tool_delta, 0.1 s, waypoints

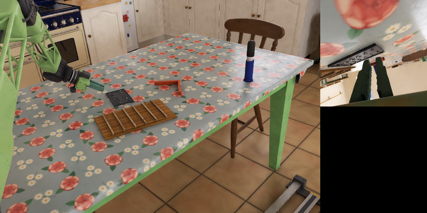R -316 595 1239, 78 58 24, -21 -11 97, 12. Base. Camera 633, -4 50 87, 100 7 0

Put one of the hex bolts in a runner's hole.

R497501526501501501500 B500500500
